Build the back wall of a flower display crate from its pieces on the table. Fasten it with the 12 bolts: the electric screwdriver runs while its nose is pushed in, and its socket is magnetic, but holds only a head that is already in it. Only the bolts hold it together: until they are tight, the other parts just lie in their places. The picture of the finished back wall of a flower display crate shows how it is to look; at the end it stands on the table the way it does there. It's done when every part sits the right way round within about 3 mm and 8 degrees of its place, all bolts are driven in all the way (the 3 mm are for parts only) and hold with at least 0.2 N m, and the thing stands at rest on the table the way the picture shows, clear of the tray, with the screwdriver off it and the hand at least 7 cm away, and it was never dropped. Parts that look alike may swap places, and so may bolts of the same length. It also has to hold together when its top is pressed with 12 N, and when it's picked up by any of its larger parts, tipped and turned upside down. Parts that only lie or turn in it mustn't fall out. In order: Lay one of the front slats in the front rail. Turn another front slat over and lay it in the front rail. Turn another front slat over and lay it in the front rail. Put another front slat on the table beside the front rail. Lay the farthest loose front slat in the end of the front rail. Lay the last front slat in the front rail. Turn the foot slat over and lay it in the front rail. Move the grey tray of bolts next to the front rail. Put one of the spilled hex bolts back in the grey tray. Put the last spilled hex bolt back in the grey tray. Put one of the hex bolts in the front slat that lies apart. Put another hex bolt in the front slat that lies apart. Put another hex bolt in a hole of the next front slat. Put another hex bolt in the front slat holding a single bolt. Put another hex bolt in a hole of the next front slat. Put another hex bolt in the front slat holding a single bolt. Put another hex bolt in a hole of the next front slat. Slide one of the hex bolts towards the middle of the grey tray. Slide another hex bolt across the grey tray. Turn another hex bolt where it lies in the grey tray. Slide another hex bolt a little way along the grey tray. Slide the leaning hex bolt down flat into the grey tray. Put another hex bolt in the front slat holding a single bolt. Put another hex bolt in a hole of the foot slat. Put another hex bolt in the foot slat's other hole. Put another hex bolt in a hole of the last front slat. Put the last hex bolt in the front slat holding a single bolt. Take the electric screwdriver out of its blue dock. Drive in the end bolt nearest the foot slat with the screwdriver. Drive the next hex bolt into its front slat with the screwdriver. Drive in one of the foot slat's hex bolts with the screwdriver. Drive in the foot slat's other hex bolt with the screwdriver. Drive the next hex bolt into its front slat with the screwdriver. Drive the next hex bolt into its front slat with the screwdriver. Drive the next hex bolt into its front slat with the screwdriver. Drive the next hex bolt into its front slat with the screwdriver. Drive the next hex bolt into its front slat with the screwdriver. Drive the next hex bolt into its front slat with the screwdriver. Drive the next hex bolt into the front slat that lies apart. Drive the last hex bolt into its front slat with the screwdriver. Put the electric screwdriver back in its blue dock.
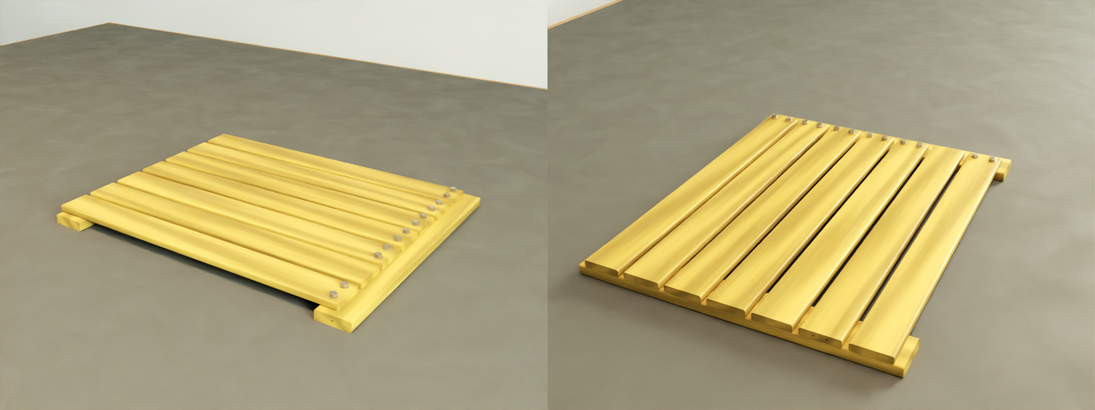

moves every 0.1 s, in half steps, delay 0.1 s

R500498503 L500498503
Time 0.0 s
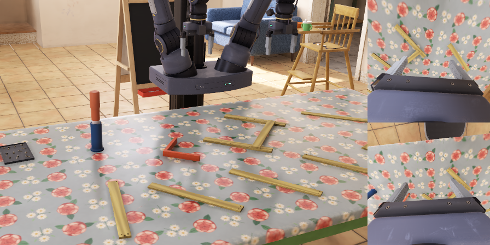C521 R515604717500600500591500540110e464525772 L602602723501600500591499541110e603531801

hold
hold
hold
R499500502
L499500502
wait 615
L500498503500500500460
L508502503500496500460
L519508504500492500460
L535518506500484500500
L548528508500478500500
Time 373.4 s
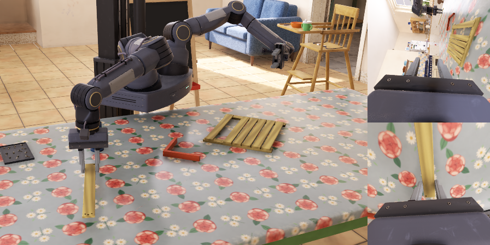C521 R428660565499600500401499485031e475582625 L600616749458501409500600501046e566576836

B470523431
B472522437
B476518448
B483512463
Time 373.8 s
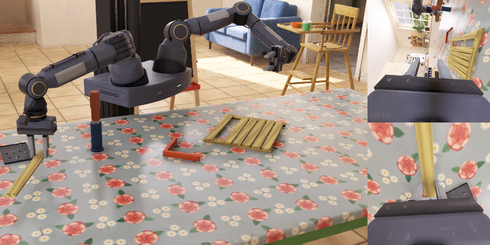C521 R384660590500600500400500505031e442582639 L589616736441501420500600501046e573577828

B491506479
hold
hold
hold
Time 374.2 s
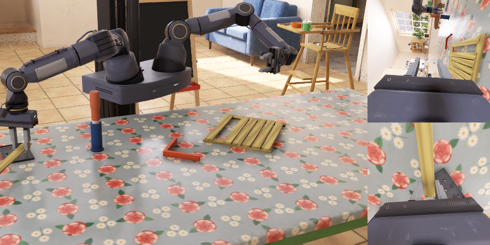C521 R370660600500600500401500512031e431582645 L584616732435501424500600501046e575577825

hold
hold
hold
hold
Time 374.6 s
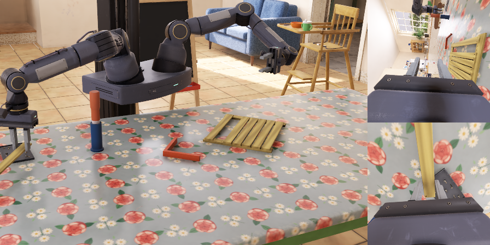C521 R370660600499600500401499512031e431582645 L584616732435501424500600501046e575576825

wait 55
R500492500 L500496507
R501484498499498502500 L499494514500500500506
R513476492499490504500 L489490519
R527470483500482507500 L473488523
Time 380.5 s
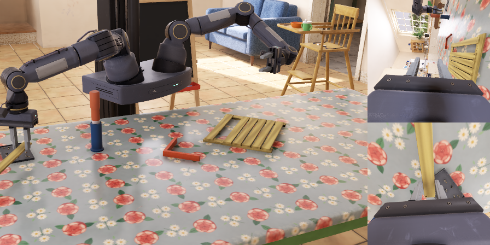C521 R370659600499600500401499511031e431581645 L584616733435501424500600501046e574576826

R542466469500470510500 L452482522
R555466459499460514500 L431478519
R570468452499454519500e567492510 L409470513
R583470447496448519500 L396468506
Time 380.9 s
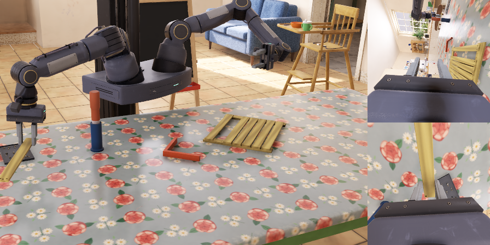C521 R378652594492600499401492491031e439578647 L575612737435501424500600501046e570569831

R588468441493444520500 L394470496
R584466440490444520500e563492519 L399478488
R585464438489446519500 L402484475
R589464439487446518500 L402488461
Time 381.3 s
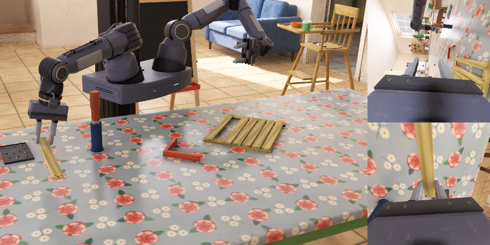C521 R396646582480597489414477455031e453575650 L554607736435501424500600501052e564559836

R587466439487446515500 L405490450498502499500
R585470441485444514500e540492520 L407496444
R584468443483444513500 L413502436
R585468448482444511500 L422512433
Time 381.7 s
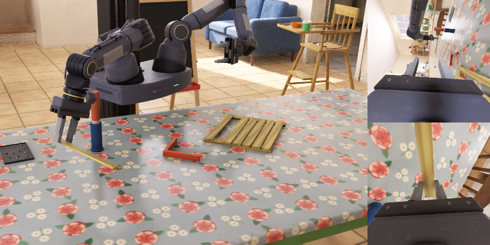C521 R415639568476593471441462428031e463573655 L534605726435500424500600500052e565558832

R591466460478442509500 L431520425
R595468478477442508500 L440526419
R605470495476438505500e529442541 L448530412
R611474507476436502500 L452532410
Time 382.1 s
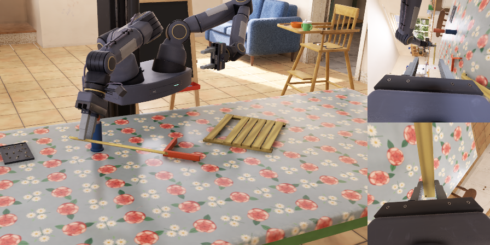C521 R434633560486585450478448418031e469566661 L519609710435500424500600500052e573568820

R614476517476436499500 L455528415
R614478524475436497500 L457522426
R612474530475432494500e442428522 L460516436
R607472536477432491500 L465510447
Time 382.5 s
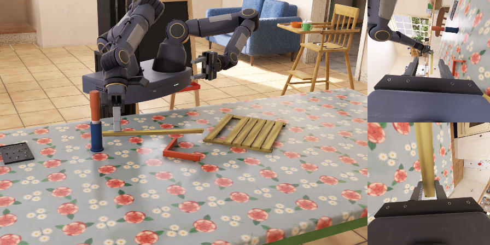C521 R458628562513575435514434427031e468550669 L510615693434500425500600500052e578582802

R609470538478432489500 L472506460
R609468538478434486500 L478502472
R610468543480434483500e477500488 L486502482
R610468553483432480500 L490500490
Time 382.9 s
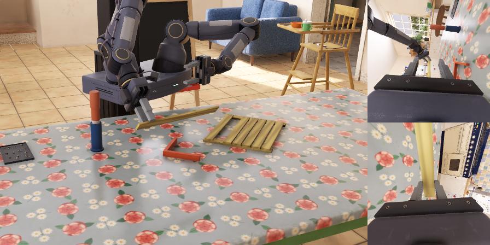C521 R481623570549562439539421452031e456541670 L503616684435501424500600500052e578589792

R600476566485434479500
R585484577488436479500
R573492593491438478500e497522480 L499498502
R562498602494440478500
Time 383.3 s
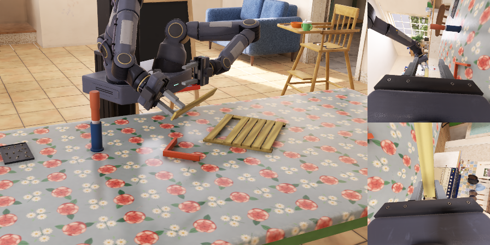C521 R502618583580547463543412481031e453543667 L502617682435501424500600500052e578591791

R554500612497440478500
R547496611498440479500
R545496618501438478500e516532482
R544500619504440478500
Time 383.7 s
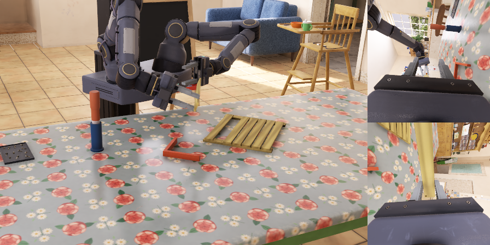C521 R515617604595532499532405501031e452547664 L502617682435501424500600500052e578591791

R545502622507440478500
R538500617510442480500
R534498616511440481500
R530496611510442483500e543544492
